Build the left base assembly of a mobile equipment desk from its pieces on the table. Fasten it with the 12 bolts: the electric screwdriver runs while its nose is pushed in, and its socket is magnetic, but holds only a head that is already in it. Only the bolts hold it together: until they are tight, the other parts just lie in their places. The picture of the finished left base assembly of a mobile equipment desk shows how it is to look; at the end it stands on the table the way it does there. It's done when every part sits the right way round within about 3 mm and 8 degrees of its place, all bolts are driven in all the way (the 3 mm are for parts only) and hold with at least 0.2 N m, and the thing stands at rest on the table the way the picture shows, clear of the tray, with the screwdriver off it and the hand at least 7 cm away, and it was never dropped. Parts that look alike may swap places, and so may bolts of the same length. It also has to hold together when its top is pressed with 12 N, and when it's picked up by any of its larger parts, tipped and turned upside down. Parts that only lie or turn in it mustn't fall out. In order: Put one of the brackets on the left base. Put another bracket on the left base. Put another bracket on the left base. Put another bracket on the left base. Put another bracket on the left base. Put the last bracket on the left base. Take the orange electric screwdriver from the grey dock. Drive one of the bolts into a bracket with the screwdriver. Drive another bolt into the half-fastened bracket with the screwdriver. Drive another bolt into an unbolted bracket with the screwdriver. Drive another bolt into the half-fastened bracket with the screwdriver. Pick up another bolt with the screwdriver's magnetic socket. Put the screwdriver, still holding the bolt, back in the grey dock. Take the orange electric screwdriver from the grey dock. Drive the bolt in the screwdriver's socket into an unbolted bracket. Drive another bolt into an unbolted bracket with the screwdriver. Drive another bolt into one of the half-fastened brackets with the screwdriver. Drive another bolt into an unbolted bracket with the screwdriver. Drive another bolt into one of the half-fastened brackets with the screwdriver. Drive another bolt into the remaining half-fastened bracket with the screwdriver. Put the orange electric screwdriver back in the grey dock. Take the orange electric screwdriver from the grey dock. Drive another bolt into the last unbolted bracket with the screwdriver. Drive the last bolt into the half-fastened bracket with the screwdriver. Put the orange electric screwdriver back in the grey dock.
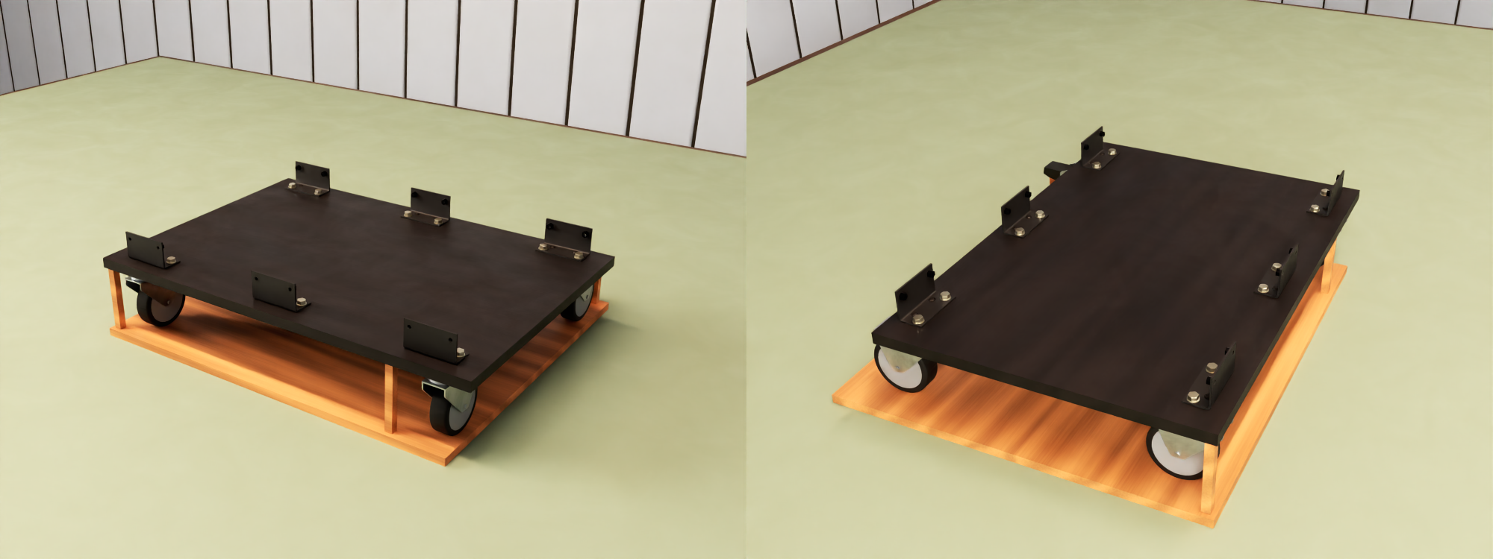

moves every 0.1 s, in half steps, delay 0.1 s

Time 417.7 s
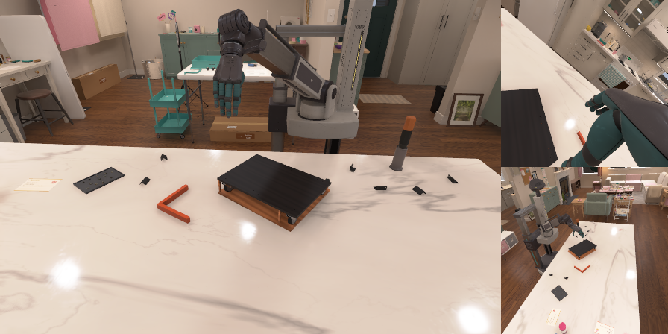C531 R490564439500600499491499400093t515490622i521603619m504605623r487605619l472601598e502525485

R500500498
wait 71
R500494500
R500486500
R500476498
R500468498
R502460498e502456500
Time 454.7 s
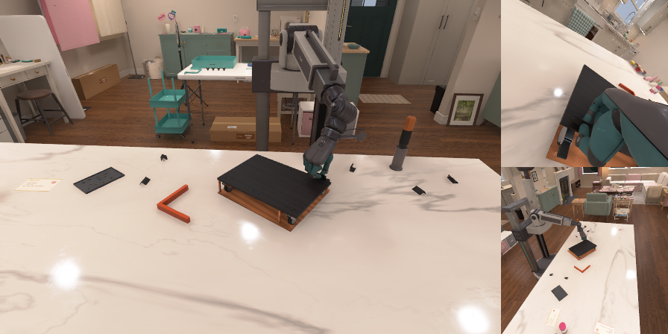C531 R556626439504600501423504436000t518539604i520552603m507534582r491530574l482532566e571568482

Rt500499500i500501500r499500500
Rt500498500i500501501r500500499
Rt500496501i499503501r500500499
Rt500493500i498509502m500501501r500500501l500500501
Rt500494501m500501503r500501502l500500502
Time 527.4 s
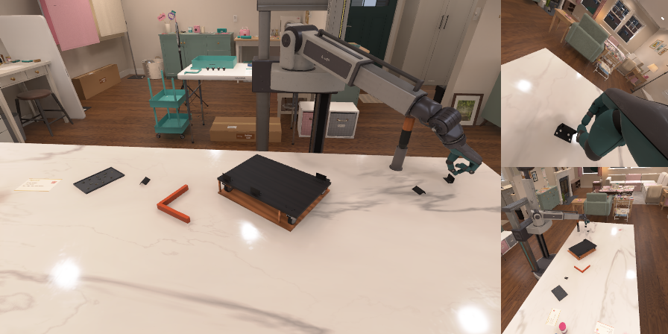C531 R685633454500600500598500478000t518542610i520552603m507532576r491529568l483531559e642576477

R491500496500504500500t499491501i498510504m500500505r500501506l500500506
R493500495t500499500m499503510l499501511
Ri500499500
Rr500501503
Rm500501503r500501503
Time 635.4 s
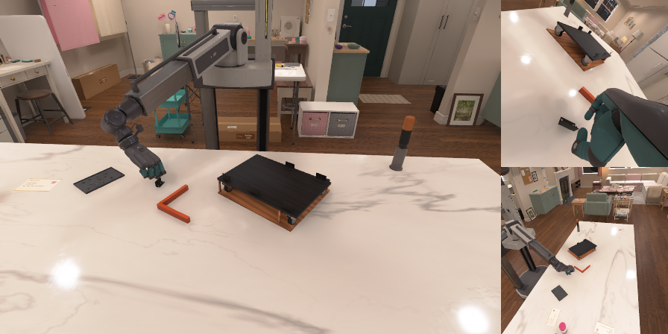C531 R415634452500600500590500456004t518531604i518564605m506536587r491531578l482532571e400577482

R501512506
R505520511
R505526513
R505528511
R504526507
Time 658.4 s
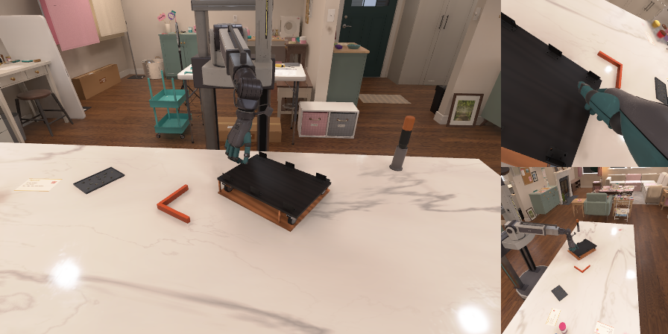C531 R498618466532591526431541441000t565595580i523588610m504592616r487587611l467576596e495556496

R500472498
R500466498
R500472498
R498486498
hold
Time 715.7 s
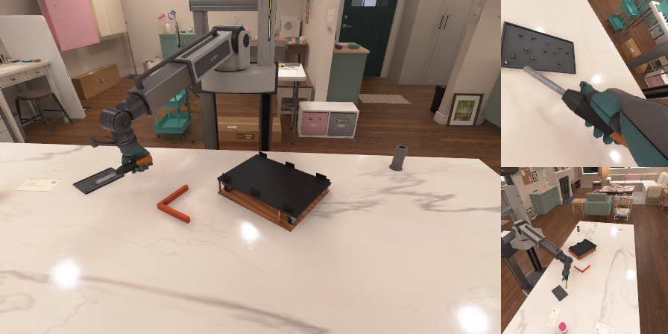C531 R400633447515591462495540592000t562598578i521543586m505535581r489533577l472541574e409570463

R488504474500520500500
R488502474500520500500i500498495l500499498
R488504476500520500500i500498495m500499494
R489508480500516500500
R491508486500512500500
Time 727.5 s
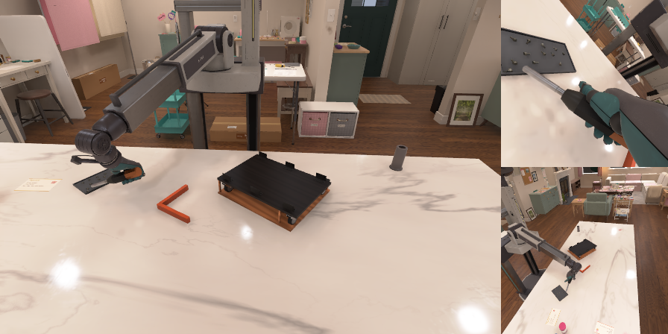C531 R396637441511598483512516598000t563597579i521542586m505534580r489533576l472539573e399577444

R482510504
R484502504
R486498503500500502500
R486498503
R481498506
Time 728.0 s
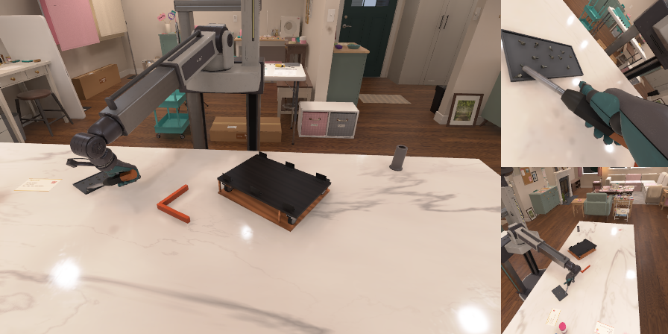C531 R391640442511598483512516598000t563597579i521542586m505534580r489533576l472539573e395579445

R473500508
R471500509
R477498507i500498495
R482498504
R486498501502504502500
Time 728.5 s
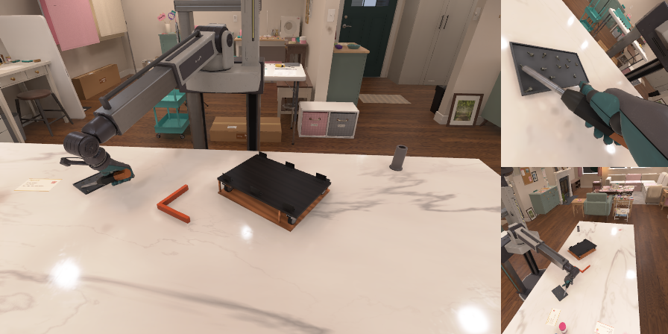C531 R384640444511598483512516598000t563597579i521541586m505534580r489533576l472539573e389580447

R488500494502510502500
R487500487500514502500
R485500489500512502500
R487500497500508500500
R485500506500504500500
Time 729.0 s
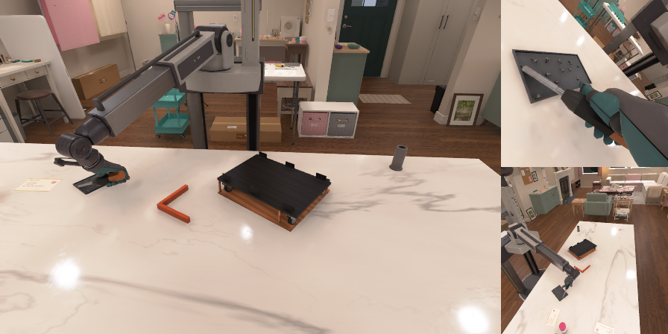C531 R381641442508598483520515597000t563597579i521541586m505534580r489533576l472539573e385580445

R482500510
R484500510
R488498509
R489498507
R493498504
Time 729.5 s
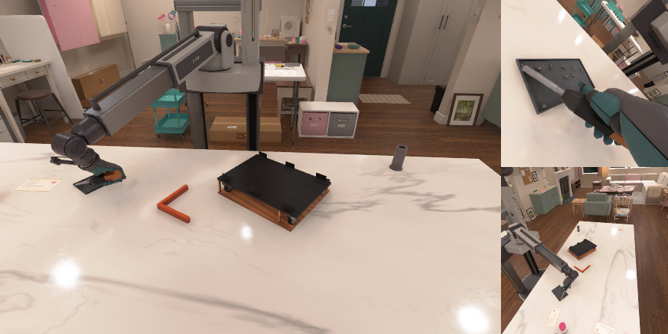C531 R377641444508598483522515596000t564597579i521541586m505534580r489533576l472539573e381580447

R495498503
R497498503
R498498502
R497500503
R496500501
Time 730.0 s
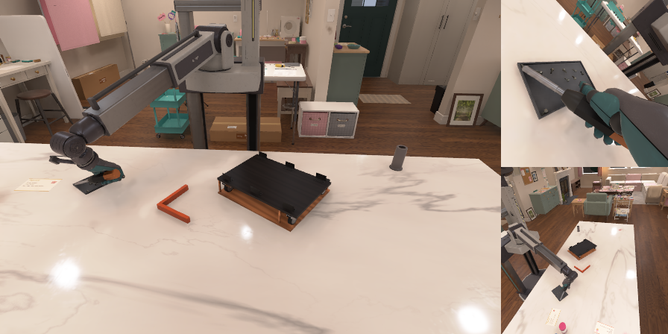C531 R376641445508598483521515596000t564597579i521541586m505534580r489533576l472539573e380580448

R494500499
R492502500
R490502500
R490502500r500499494
R490502500l500499498
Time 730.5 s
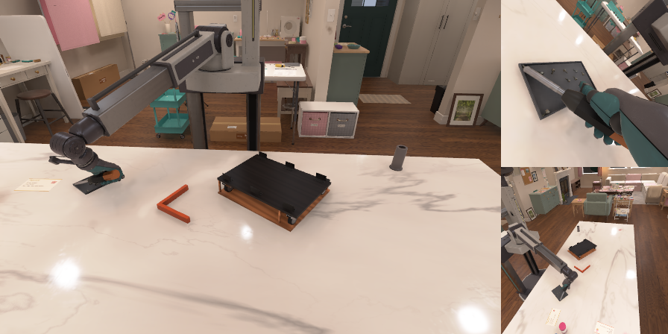C531 R375641445507598483521515596000t563597579i521541586m505534580r489533576l472539573e380581447

R490502500
hold
R492502500
hold
R493500497
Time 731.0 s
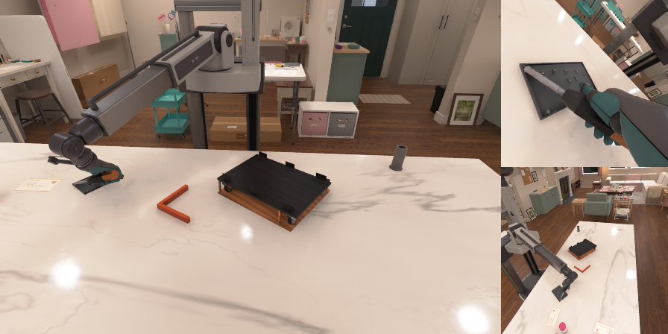C531 R374641445506598483522515596000t563597579i521541586m505534580r489532576l472539573e379581447

R497500497l500499498
R500500498
R500498500
R502498502i500498495l500499497
R502496502
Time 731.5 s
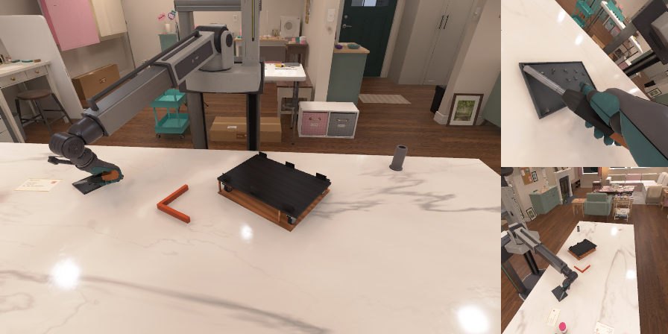C531 R375641445506598483522515596000t563597578i521541585m505534580r489532576l472538572e380581447

R508492500
R513490501
R517488504
R520484508
R523482509
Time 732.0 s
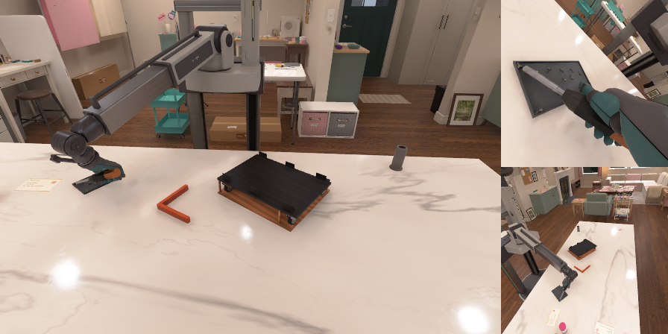C531 R378639446508598483522515596000t563597579i521541585m505533580r489532576l472538572e383578449

R523482511
R518484508
R511488504
hold
R502496500
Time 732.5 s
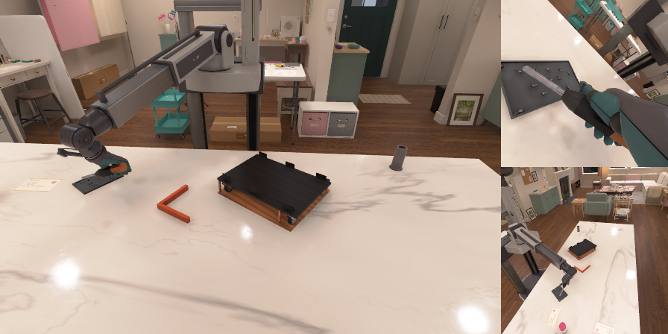C531 R382636448508598483521515596000t563597579i521541585m505533580r489532576l472538572e386576451

hold
hold
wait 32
R503496503500496500500
R506496509500490500500
R507496515500486502500
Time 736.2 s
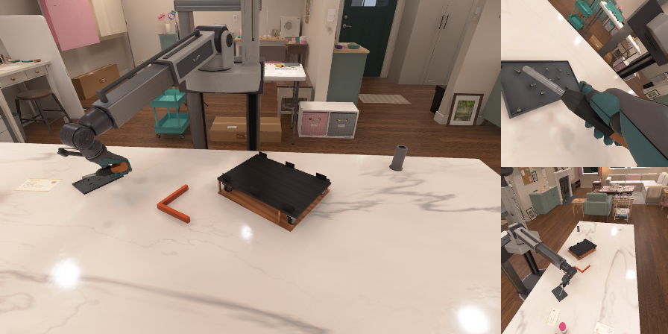C531 R383635448509598483519515597000t563597579i521541585m505533580r489532576l472538572e388575451

R510496518500482502500
R510498518500480500500
R509498523502476500500
R511496530502470500500
R512496534500464500500
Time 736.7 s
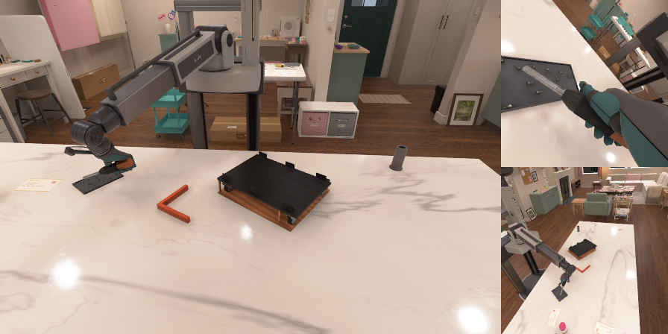C531 R385635453511598485503515599000t563597579i521541585m505533580r489532576l472538572e392575455

R510498535500462500500
R506498536500462500500
R504498536500462502500
R502498534500462502500
R499500533500462500500
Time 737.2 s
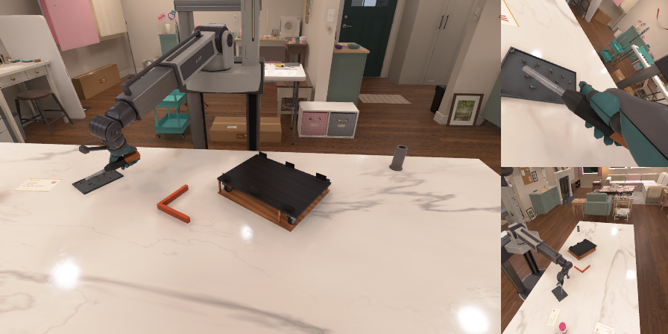C531 R388635463516598489468515594000t563597579i521541585m505533580r489532576l472538572e401574465

R495500530500462500500
R492500528500462502500
R488500527500462502500
R485502526500464500500
R481502525500464500500
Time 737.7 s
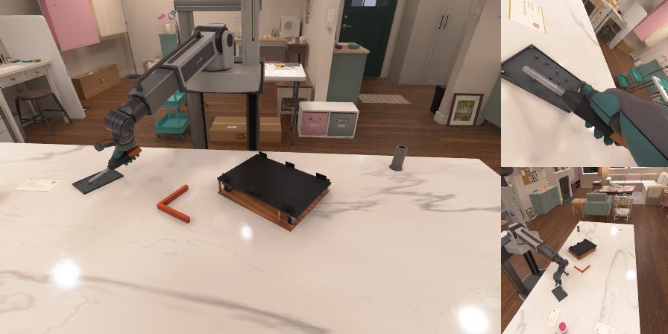C531 R386636473519598497434515574000t563597579i521541585m505533580r489532576l472538572e406574479

R477502524500464502500
R479502517500472502500
R489502507500484502500
R496502501
hold
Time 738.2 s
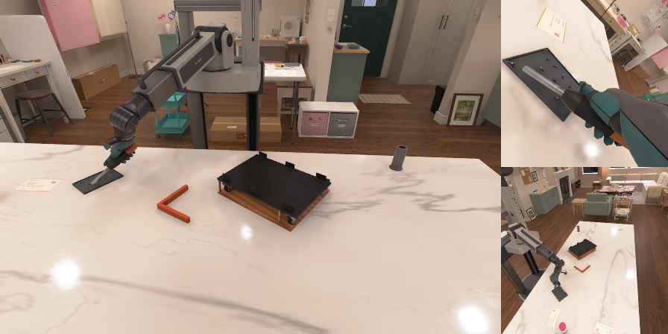C531 R381637477519598502418515556000t563597579i521541585m505533580r489532576l472538572e406575485

hold
hold
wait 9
R500498500498500498500
hold
R500498500500500500500
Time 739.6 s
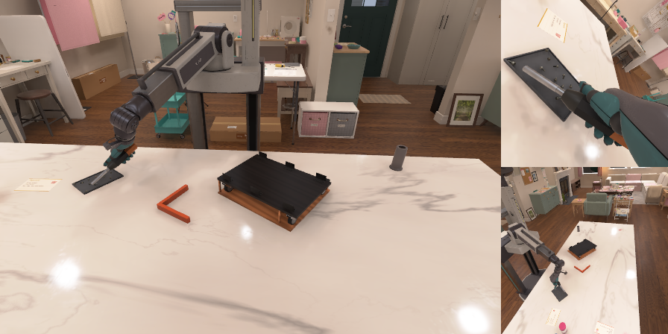C531 R381637477519598501418515556000t563597579i521541585m505533580r489532576l472538572e406575485

hold
hold
hold
hold
R500498498
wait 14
R498500498
R494506493
R491512488
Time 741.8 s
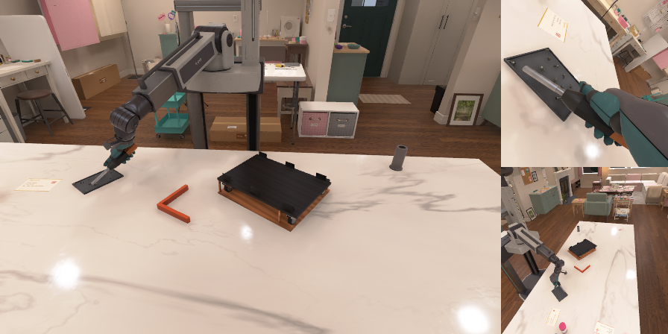C531 R381637477519598501418515556000t563597579i521541585m505533580r489532576l472538572e406575485

R490516484
R490514484
R491508486
R493502489
R496500493
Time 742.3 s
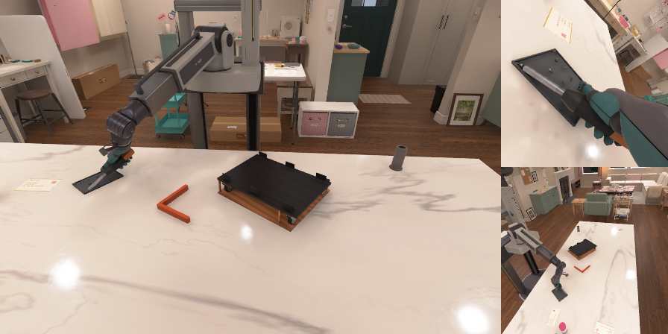C531 R379641473519598501419515556000t563597578i521541585m505533580r489532576l472538572e403578481

R497498495
R495498497
R494498499
R492498500
hold
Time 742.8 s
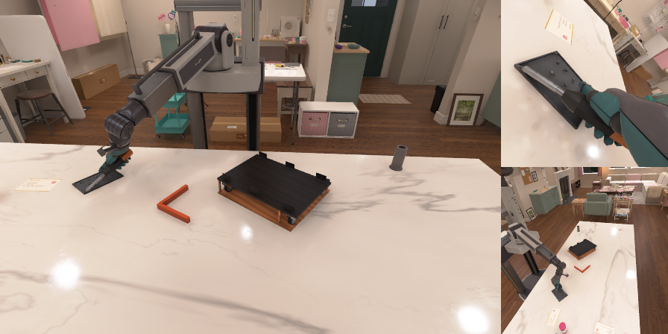C531 R378641473519598501418515556000t563597579i521541585m505533580r489532576l472538572e403578481

hold
R496500499
Ri500498494
R496498499500500500500
R497496503500496500500
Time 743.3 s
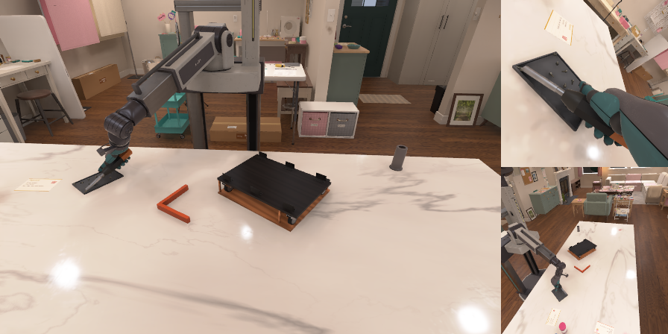C531 R377640473519598501418515555000t564597579i521541585m505533580r489532576l472538572e402578481

R490494509500490500500
R475492518500478500500
R461490525500468500500
R457490526500464500500
R454492523500462500500
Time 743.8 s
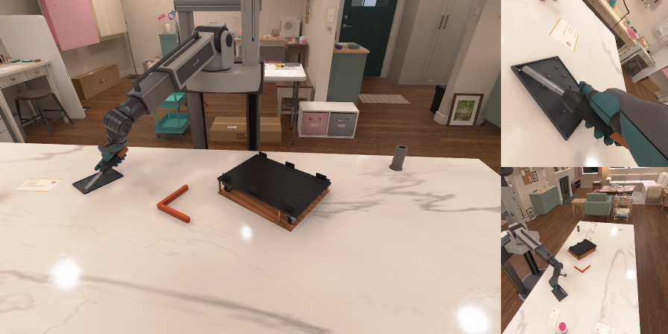C531 R372639477519598504411516542000t564597579i521541585m505533580r489532576l472538572e400577487

R453494521498462500500
R453494519498462502500
R452494515500462502500
R451494511500462502500
R449494510498462500500
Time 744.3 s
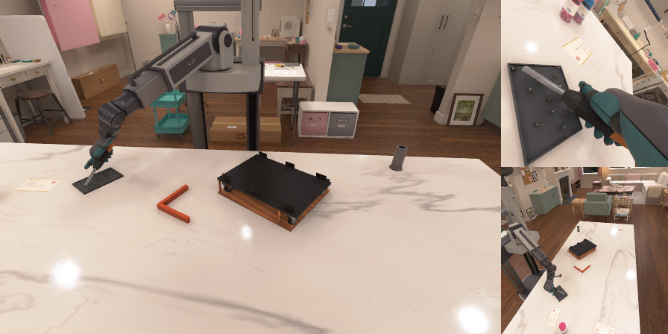C531 R359638482517598511402516507000t564597579i521541585m505533580r489532576l472538572e391575498

R450492505498464500500
R455492502498466502500
R465494500498472502500
R479498499498484500500
R491500498
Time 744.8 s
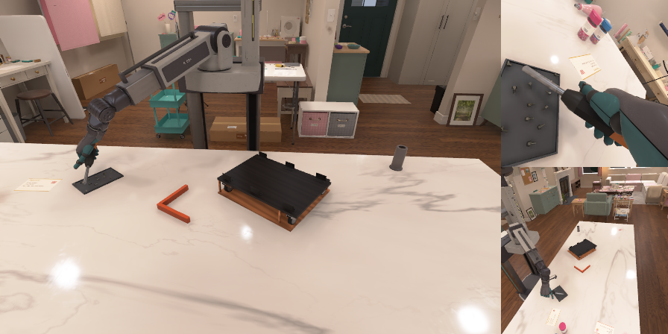C531 R346636484512598515404515476000t564597579i521541585m505533580r489532576l472538572e381574504

R498498498500498500500
R500498498
R500498498498500500500
hold
hold
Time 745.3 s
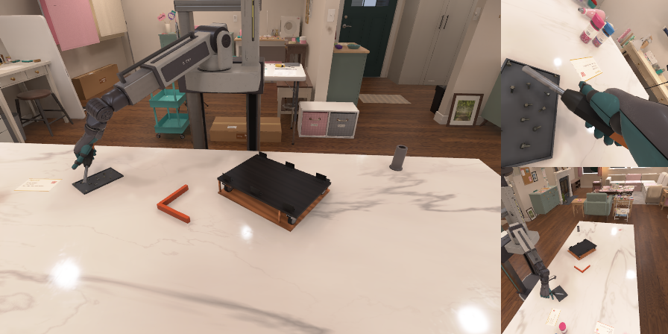C531 R345636484511598515405515473000t564597579i521541585m505533580r489532576l472538572e380575505

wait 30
R502498500500502500500
R506498499500504500500
R514496499500510500500
R531498501500524500500
R548498503500534500500
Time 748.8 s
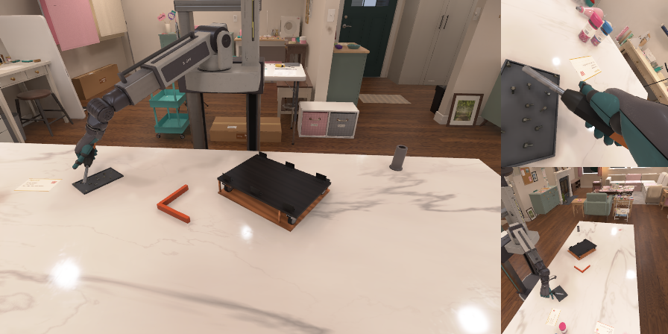C531 R346636484512598514404515477000t564597579i521541585m505533580r489532576l472538572e382574505

R557498499500538500500
R559496497500538500500
R558496493500538498500
R557496489500538498500
R556498485502538500500
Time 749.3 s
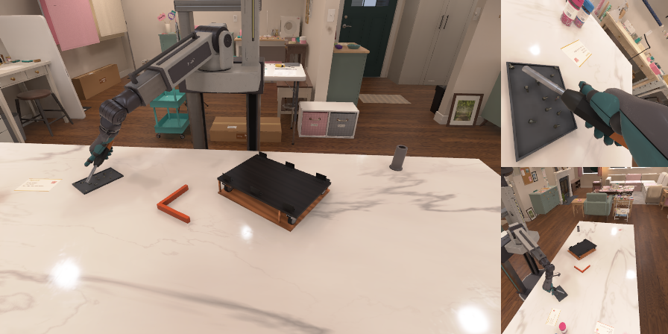C531 R361636484516598509402515510000t564597579i521541585m505533580r489532576l472538572e394574500

R556498483502538500500
R552498478502538498500
R548498475500538498500
R549500470500538498500
R549500470502538498500
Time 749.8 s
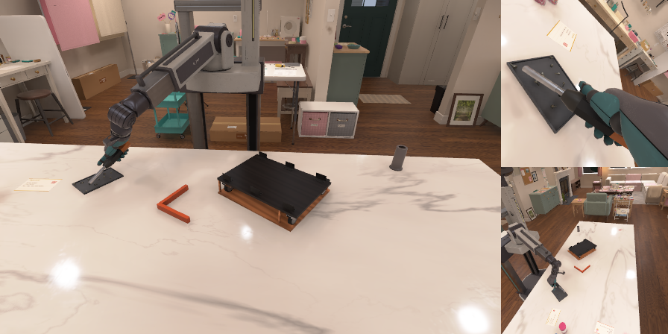C531 R376636479518598502412515545000t564597579i521541585m505533580r489532576l472538572e404574490

R540502470502536498500
R531502472500528498500
R516502482500514498500
R507500494
R502498500500500500500
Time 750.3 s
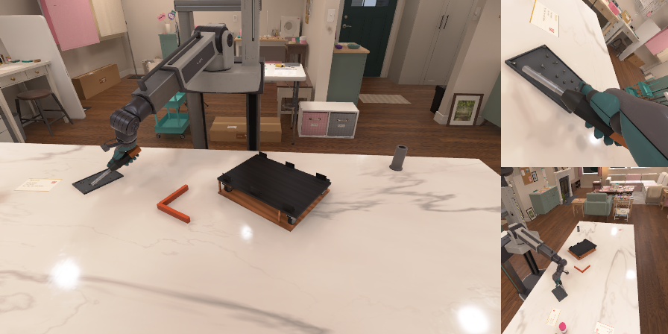C531 R386637472519598497427516567000t564597579i521541585m505533580r489532576l472538572e408575480

hold
hold
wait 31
R498498498
R494496501500496500500
R490496509500490500500
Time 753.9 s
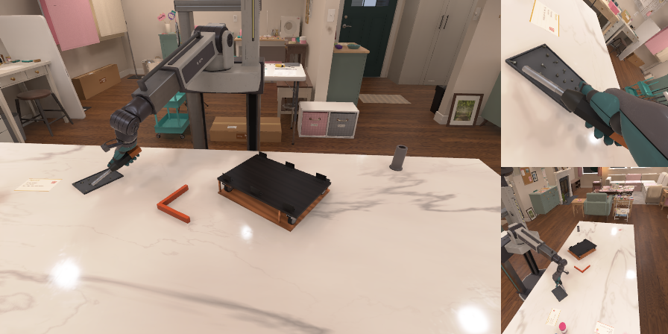C531 R386637472519598497427516567000t564597579i521541585m505533580r489532576l472538572e408575479

R477496517500480500500
R465496526500470502500
R455498529498464502500
R449498528498462500500
R448498524500462500500
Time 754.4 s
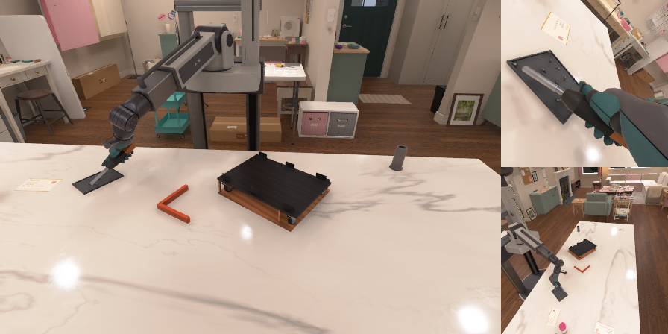C531 R378636478519598502415516549000t564597579i521541585m505533580r489532576l472538572e405574487

R448498522500462502500
R456500516500466502500
R466500512500474502500
R481500506498484502500
hold
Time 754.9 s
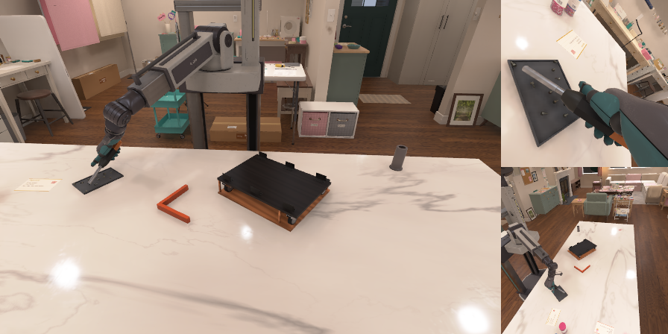C531 R366636483518598508403516520000t564596579i521541585m505533580r489532575l472538572e397574497

hold
hold
hold
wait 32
R502498498500502500500
R507498496500508500500
